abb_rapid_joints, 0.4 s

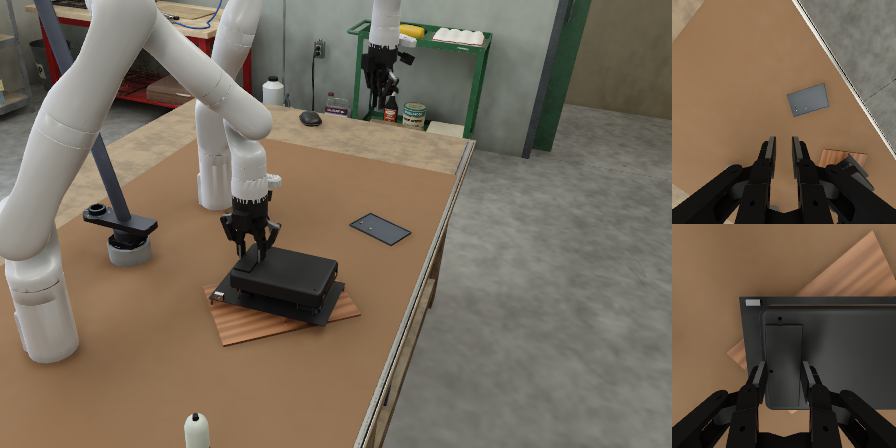R joints 37 30 -15 107 10 44 35, 342 -15 119, 0 1 -100, 100 5 0, 37. L joints -30 19 -19 78 6 84 -38, 481 460 346, 0 0 -100, 77 -64 0, 18. Camera 830 -972 829, -25 82 -51, 94 33 6
T_ROB_R: MoveAbsJ [36.7,30.0,-15.4,106.9,10.3,44.1,35.1], vmax, fine, tool0;
T_ROB_R: g_MoveTo 37.3;
T_ROB_L: MoveAbsJ [-30.2,18.8,-18.9,77.7,6.0,84.4,-38.3], vmax, fine, tool0;
T_ROB_L: g_MoveTo 18.0;

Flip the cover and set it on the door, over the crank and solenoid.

T_ROB_R: MoveAbsJ [37.3,30.6,-14.9,107.9,11.0,42.2,34.3], vmax, fine, tool0;
T_ROB_R: g_MoveTo 0.4;
